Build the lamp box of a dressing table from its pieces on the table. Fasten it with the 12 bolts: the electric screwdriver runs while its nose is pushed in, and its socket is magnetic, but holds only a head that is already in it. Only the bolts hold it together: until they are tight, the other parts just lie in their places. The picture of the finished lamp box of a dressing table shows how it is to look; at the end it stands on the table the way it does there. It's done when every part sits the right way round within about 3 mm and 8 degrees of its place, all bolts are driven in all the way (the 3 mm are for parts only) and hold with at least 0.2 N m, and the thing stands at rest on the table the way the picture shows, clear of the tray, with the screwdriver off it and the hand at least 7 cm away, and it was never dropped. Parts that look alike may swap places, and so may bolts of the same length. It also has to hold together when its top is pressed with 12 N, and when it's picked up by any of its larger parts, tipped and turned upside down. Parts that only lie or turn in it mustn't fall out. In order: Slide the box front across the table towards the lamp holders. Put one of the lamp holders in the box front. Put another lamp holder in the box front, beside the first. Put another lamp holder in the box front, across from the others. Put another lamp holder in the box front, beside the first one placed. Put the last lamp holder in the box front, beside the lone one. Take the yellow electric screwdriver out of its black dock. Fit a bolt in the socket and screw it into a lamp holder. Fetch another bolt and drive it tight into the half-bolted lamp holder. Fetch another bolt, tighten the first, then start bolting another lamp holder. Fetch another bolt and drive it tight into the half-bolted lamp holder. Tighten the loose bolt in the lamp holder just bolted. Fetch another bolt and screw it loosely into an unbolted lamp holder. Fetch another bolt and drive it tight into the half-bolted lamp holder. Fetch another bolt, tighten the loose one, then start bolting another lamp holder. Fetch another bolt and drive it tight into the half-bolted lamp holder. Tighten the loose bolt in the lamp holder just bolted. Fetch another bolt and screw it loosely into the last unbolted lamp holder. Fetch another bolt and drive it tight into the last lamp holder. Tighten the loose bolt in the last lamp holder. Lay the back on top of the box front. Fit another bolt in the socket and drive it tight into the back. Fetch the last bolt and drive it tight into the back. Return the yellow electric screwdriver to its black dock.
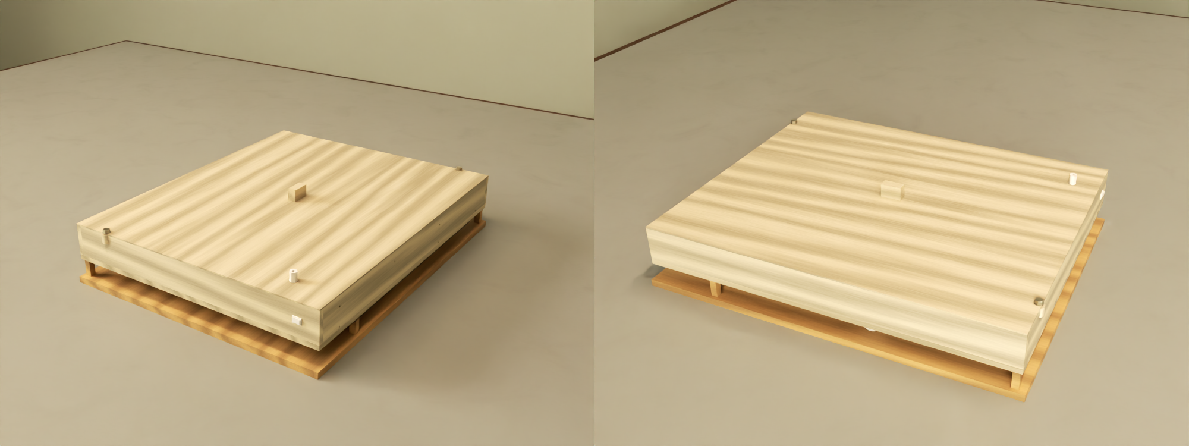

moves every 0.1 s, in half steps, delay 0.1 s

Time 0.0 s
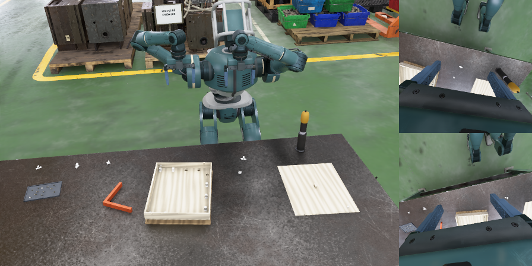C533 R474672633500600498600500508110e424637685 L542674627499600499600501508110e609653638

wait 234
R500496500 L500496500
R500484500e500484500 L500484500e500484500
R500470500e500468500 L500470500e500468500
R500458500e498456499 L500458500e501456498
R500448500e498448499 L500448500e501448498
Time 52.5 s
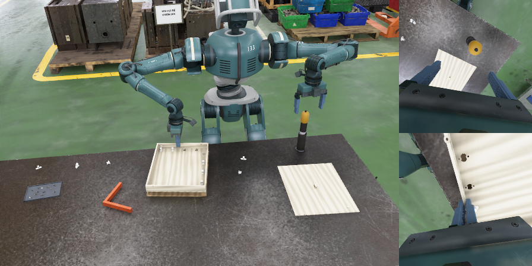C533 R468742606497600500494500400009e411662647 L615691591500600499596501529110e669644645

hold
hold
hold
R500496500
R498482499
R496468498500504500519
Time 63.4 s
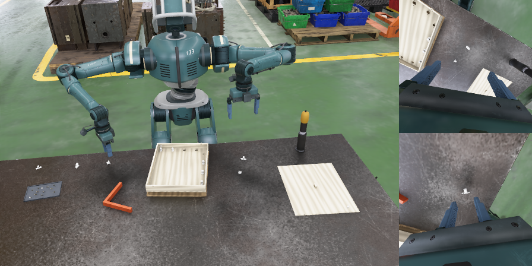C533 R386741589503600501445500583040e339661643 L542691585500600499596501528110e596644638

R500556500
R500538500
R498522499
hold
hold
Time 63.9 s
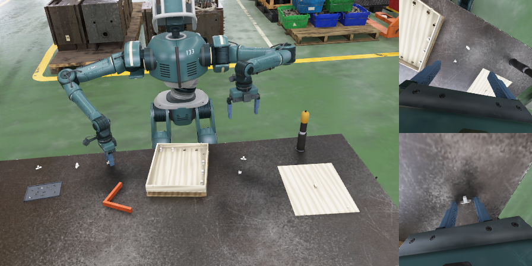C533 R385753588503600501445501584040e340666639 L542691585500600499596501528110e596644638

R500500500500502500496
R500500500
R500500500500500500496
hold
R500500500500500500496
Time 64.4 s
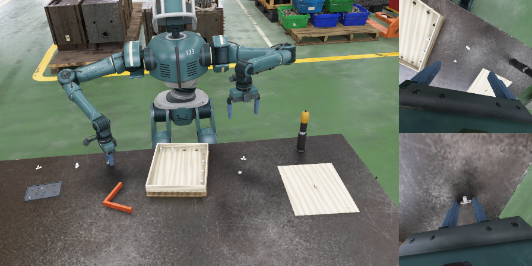C533 R386753588503600501446501584032e340666639 L542691585500600499596501528110e596644638

hold
R500500500500500500496
hold
R500500500500500500496
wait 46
R499498502 L500500500500498500460
R499484502 L494502499501492503460
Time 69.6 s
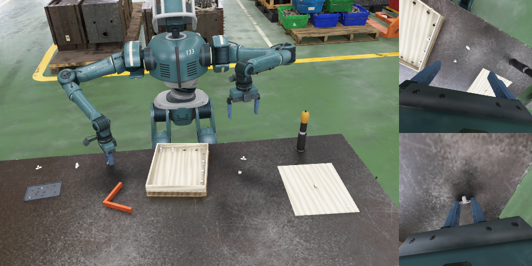C533 R385753588503600501446501584026e340666639 L542691585500600499596501528110e596644638

R499466502 L487504500500482504460
R500442500 L474506498500464509460
R503424499500496500500 L463508497502450514460
R517424498500486496500 L459512497503442515460
R531438496500474491500 L457514496505440516460
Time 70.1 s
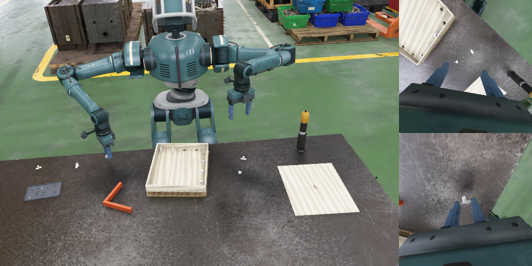C533 R386741589503600501445501583026e339662643 L537692585493600498585507551070e596645637

R549460492500458487500 L458512494507440517460
R565478491499444484500 L458512494509438518466e497500494
R574486491496438482500 L458512494510438519500
R575488494492438480500e512506468 L459512497511440517500
R573488493490438479500 L459512497513440518500
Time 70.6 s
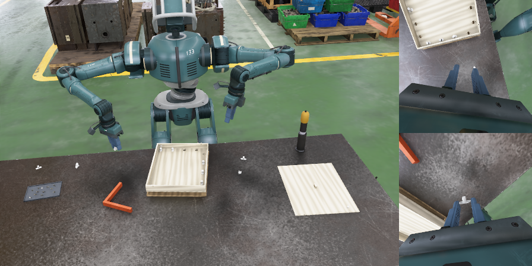C533 R400730587514599503416510554026e340662639 L526696583479598498542511590025e595646635

R572488492488438480500 L457512496516440517500
R572486492486440479500 L460512495519442519500
R574484491486440479500 L460512495519442519500
R575484489482440479500 L459512497522442518500
R574488491479440480500 L458510498524444519500
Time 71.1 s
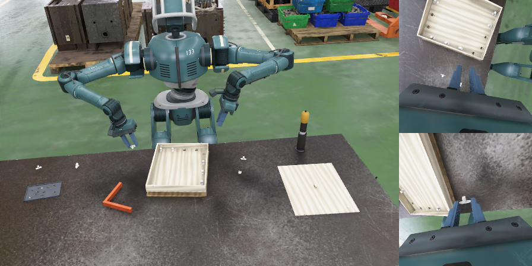C533 R420727585530595505405530497026e344665630 L516699581464593497486498599018e593648632

R573486490477442479500 L459510497525444517500e494502490
R574484489477444479500 L460510495527446518500
R576484488474444480500 L460510495528446519500
R577484490473444479500e528512463 L460512495530446520500
R573484490468446479500 L460512495533448519500
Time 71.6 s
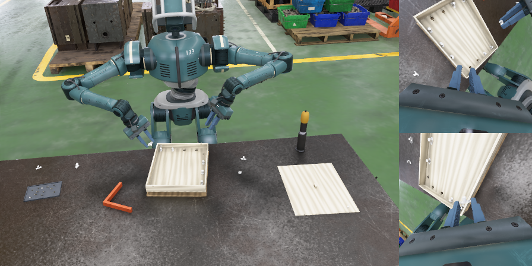C533 R440723583545589506429540442026e351670620 L505703581450587497442470576018e591650629

R571484489466446478500 L460512495534450517500
R573484490466448478500 L459512497536450518500
R573484490465450480500 L459512497537452519500e490506488
R574484489462450478500e537520472 L459510497536454518500
R574484489462452478500 L459508497534458517500
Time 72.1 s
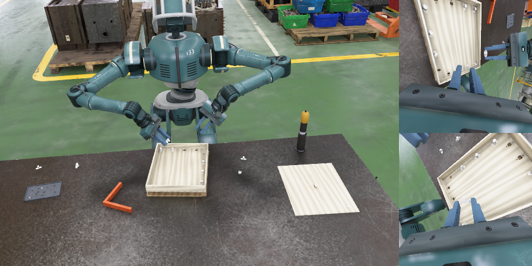C533 R460719581559581506475526407026e360675611 L494707580437578497425440527018e589654625

R563492492466462483500 L461518498527468514500
R552504495473472486500 L465530498518480509500
R537506499485484490500 L474526498509490505500
R522508500493494496500 L485518499
R509506500 L493508501
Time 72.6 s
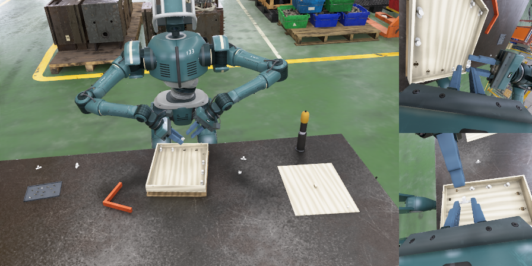C533 R476717579568573506508501400026e369679606 L484712579430571496429430494018e585656620

R503504499
L500500500
hold
hold
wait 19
L496502500
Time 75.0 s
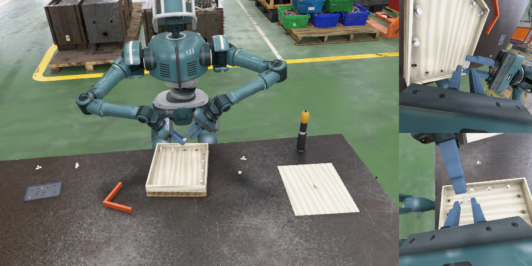C533 R477718579568573506509500400026e370680605 L483713579430571495429430494018e584656619

L492506498
L488512498
L484514501
L484514501
L487514500
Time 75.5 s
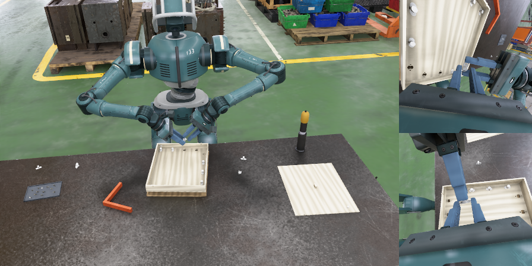C533 R477718579568573506509500400026e370680605 L480715579430571496429430494018e582657617

L489510499
hold
L498502499
L500502500500500500481
hold
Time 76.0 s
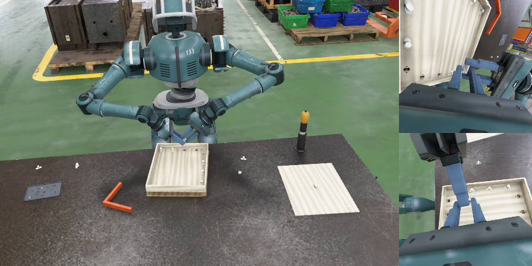C533 R477718579568573506509500400026e370680605 L478717579430571495429430494018e580658616

hold
hold
hold
hold
hold
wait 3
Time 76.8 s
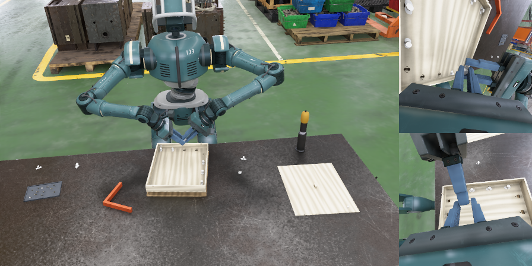C533 R477718579568573506509500400026e370680605 L478717579430571496429430494009e580658616

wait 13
R500500500500500500514
R500500500500500500513
hold
hold
hold
hold
hold
R496496500
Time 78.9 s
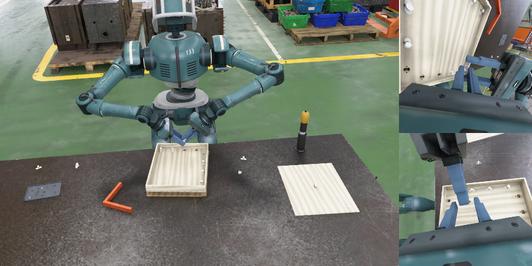C533 R477718579568573506509500400039e370680605 L478717579430571496429430494009e580658616

R487488500 L502498501
R467472499501500503500 L510492503501500498500
R447466497501500507500 L518488509499502493500
R425476497499500515500 L525498522499504477500
R408492500498500526500 L530516538500506462500
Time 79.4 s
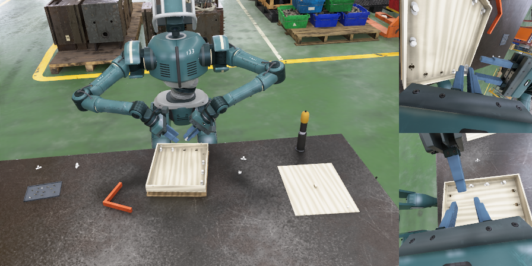C533 R468713578566575506509500400039e365676607 L481716580433574496426433495009e581656617

R399504499498500535500 L526538550501508446500
R394512499498500539500 L525552556499510436500
R390514495497500541500 L523554555501510433500
R388514494498500542500e476466519 L521550551501510437500
R391514493498500542500 L516548538501508451500
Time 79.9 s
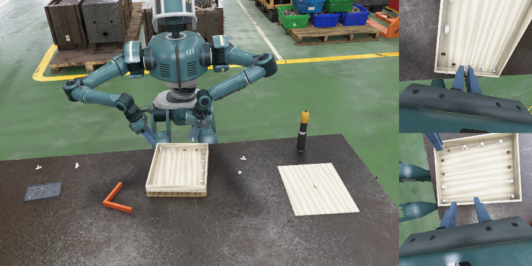C533 R440714578537593503508500400039e355668614 L488727594480598500402480502009e569644608

R394514492498500544500 L512544524501506467500
R397514494497498541500 L505532512502504483500
R406512494497498537500 L499518502
R432508496500500527500 L499508502
R460506499500500518500
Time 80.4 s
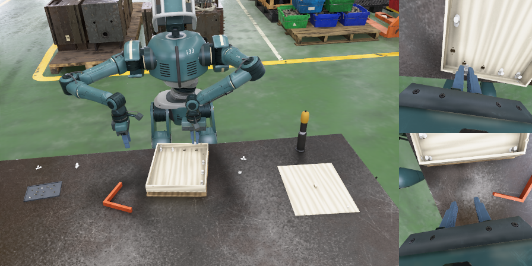C533 R413718576502600501509500400039e350662619 L490735599501600501400501506009e554644600

R482502500 L500500500
R496500500
hold
hold
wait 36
L502504501
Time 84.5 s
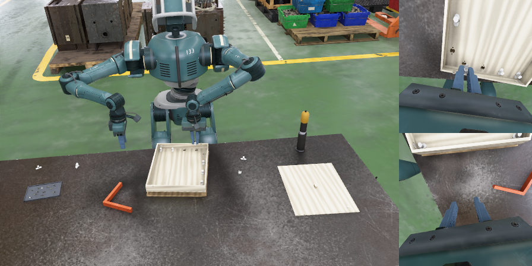C533 R410718576497600500509501400039e350662620 L490735599501600501400501506009e554644600

L503512504
L503522506
L503532506
L502536505
L503532504
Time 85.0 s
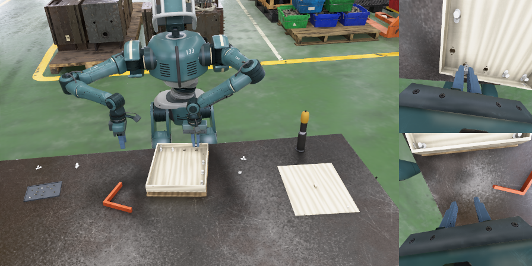C533 R410718576497600500509501400039e350662620 L491741600501600502400501506009e554647600

L502520501
L499512502
L499506502
hold
hold
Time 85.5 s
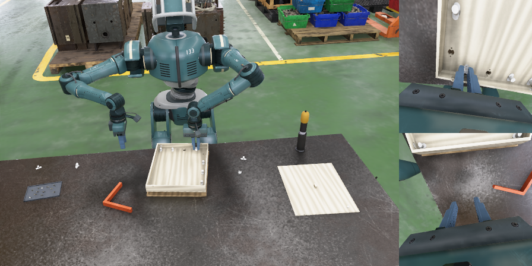C533 R410718576497600500509501400039e350662620 L491745600501600501400501506009e553650599

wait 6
L500502500
L500504500
L501508498
L501508498
L500508500
L500506500
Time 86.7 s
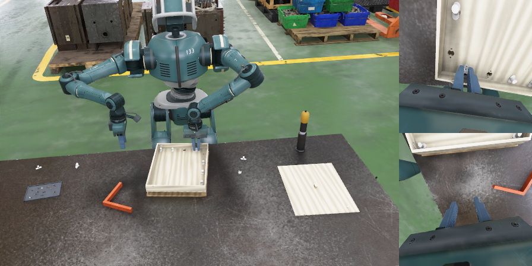C533 R410718576497600500509501400039e350662620 L491746600501600501400501506009e553651599

L500500500
hold
hold
hold
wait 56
L500500500500500500514
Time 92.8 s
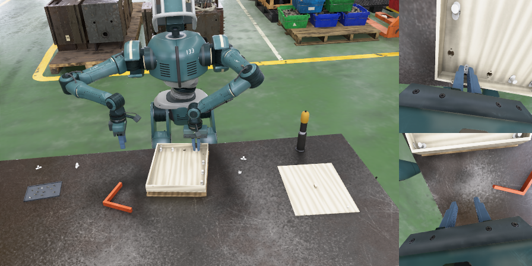C533 R410718576497600500509501400039e350662620 L491746600501600501400501506009e553651599

L502500501500498500508
hold
L500500500500500500500
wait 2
L498498499
L498488499
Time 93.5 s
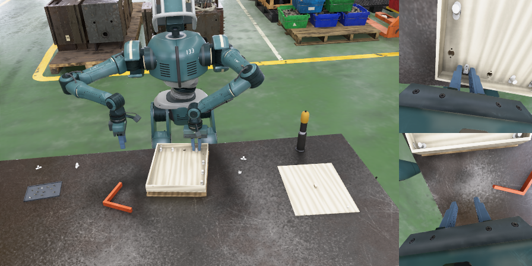C533 R410718576497600500509501400039e350662620 L491746600501600501400501505017e553652599

L500474500
L499458502
L502448501500500500504
L513456498
L530470495500502500500
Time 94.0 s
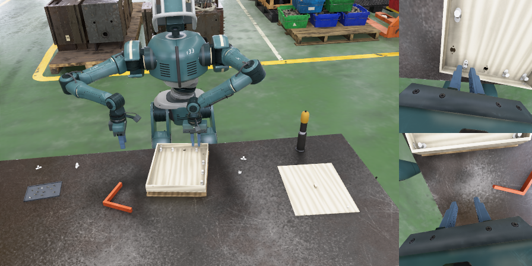C533 R410718576497600500509501400039e350662620 L491738600501600501400501505018e555646600

L556484488500506500500
L578492484500508500500e568484538
L589496481500506500500
L590498479500506500500
L590500479501508498500e573506556
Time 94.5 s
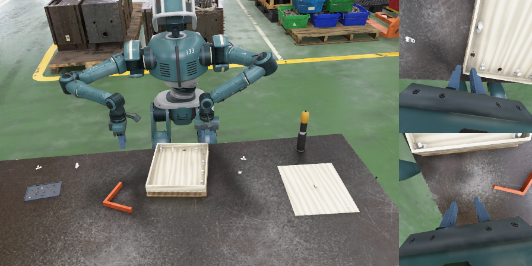C533 R410718576497600500509501400039e350661620 L507733597500600501400500510021e571642609

L592502478501508498500
L592506478500508500500e568528565
L592510480500506500500e561534565
L589518481501504498500
L579522482
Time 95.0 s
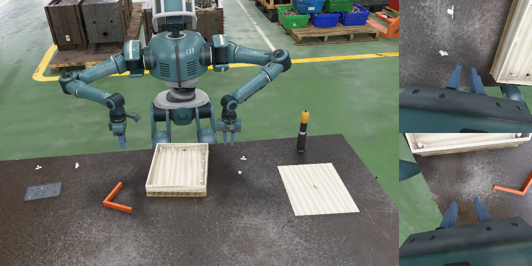C533 R410718576497600500509501400039e350662620 L532734591500600501401500517021e589647626

L559518486
L539516491
L518508496
L505502498
hold
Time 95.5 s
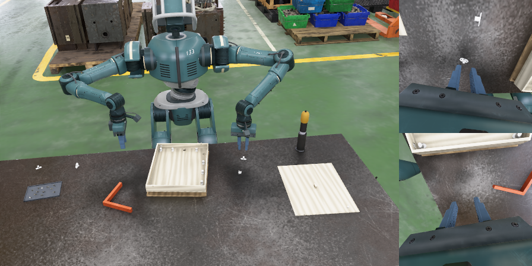C533 R410718576497600500509501400039e350662620 L546739588501600502402500518021e594649633

hold
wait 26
L501508498500502500500
L501518498500506500500
L504532497500510500500e499522497
Re500496500 L505544496500512500500
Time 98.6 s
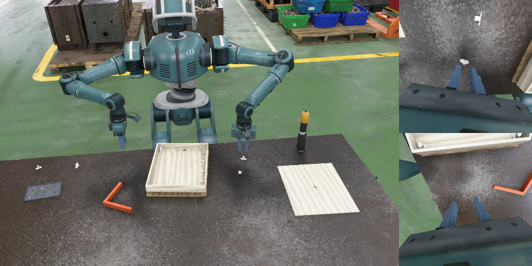C533 R410718576497600500509501400039e350662620 L546741588501600501402501521021e594650632

L504544497500510500500e495526493
Re500492500 L503538499498506499500
L501530503500504500500e499518497
Re500492500 L500516500
L502510501
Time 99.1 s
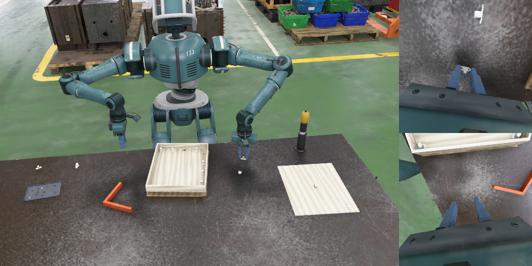C533 R410718576497600500509501400039e350662620 L547751588501600501404501527021e592655630

hold
L499502502
hold
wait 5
L500502500
L500504500
